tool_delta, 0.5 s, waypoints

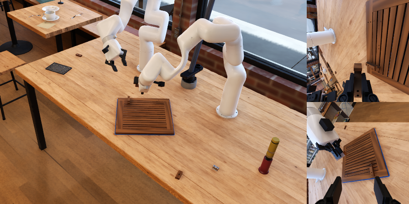R -142 923 1560, 43 58 -69, -79 62 4, 61. L -7 961 1424, -13 71 69, -4 69 -72, 13. Camera 1137, 3 60 80, 100 -6 0

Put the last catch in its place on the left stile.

R453561405480496576501 L548497535468516568495
